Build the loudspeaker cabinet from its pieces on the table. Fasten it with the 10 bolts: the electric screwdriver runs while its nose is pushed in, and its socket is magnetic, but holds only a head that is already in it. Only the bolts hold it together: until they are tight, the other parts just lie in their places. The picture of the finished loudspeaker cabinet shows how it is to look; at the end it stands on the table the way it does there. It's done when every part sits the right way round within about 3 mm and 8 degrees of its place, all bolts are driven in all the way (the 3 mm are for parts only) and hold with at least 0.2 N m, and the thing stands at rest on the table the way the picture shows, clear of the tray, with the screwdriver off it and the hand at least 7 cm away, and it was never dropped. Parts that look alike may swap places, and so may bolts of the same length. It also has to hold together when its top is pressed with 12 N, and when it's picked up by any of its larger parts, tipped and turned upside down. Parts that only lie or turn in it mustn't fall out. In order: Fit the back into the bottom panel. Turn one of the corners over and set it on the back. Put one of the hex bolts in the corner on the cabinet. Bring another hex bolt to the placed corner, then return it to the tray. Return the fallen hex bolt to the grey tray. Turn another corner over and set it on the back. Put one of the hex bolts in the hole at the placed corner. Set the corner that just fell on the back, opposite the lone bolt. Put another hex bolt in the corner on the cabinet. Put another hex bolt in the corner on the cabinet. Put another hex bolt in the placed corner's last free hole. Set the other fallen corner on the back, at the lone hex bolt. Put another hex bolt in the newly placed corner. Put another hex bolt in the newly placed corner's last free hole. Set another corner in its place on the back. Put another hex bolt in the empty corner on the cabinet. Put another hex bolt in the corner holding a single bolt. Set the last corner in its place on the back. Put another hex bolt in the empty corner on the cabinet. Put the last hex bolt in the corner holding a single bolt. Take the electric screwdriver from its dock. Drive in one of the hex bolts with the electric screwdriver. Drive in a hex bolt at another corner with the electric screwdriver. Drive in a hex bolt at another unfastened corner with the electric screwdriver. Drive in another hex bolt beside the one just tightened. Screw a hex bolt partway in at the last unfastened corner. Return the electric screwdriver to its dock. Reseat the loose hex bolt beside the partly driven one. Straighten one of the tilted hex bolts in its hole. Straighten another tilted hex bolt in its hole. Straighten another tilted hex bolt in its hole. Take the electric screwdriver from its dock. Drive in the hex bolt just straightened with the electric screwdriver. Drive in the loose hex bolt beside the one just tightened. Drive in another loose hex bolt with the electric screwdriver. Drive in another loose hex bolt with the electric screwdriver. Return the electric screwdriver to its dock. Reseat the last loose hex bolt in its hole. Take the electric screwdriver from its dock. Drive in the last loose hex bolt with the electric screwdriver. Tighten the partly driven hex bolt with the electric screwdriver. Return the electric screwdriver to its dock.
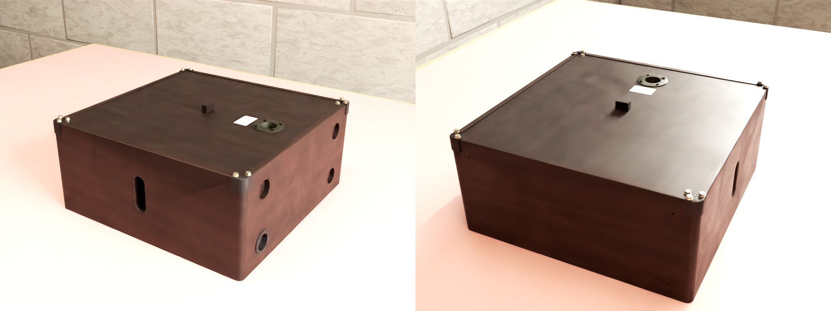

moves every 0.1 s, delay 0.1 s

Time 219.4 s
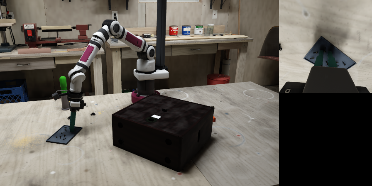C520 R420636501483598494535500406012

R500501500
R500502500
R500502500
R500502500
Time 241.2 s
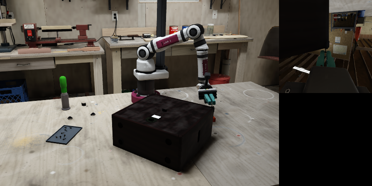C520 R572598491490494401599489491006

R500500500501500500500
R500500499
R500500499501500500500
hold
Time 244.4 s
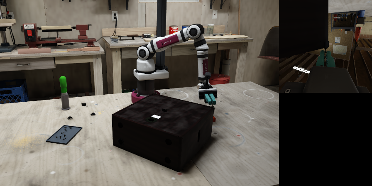C520 R573598491490495401599489491006

hold
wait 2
R500501500
hold
hold
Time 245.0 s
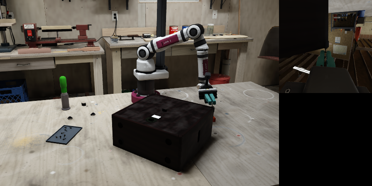C520 R573598491490494401599489491006

R500502500
hold
R500500500
hold
hold
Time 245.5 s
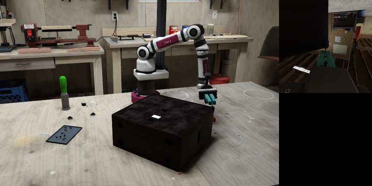C520 R573598491490494401599489491006

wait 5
R499499501
R499498500
R499497499
R500497499
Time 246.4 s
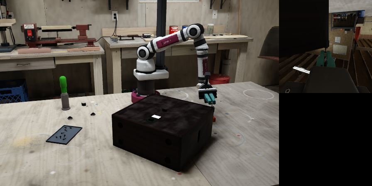C520 R572598491490495401599489491006

R500497500
R500498500
hold
hold
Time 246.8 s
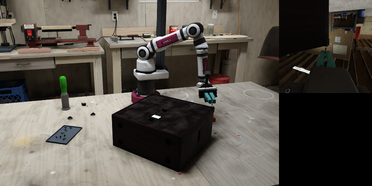C520 R572597491490495401599489491006

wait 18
R500501500
R501502501
R501502501
R501503501
R500503501
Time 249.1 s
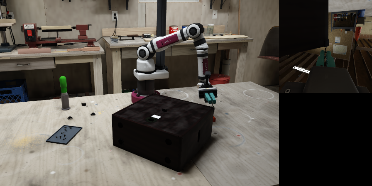C520 R573597491490495401599489491006

R500502501
R500502500
R501502500
R500500500
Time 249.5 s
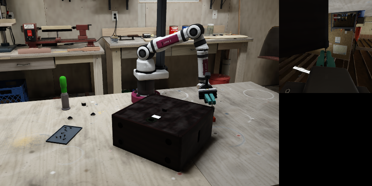C520 R573598492490494401599489491006

hold
hold
hold
hold
